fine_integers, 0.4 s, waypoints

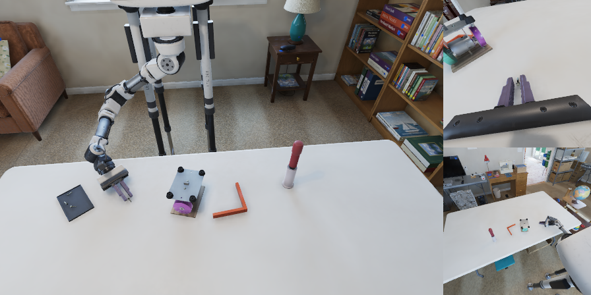R 711 -199 18, 67 57 -47, 64 -77 -1, 14. Base. Camera 1349 125 851, -72 6 -69, 9 100 -1
71065,-19856,1806,-22752,-8186,-13662,1428,0,0,0

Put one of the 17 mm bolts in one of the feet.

71064,-19838,1387,-22754,-8183,-13660,1428,-7,14,0
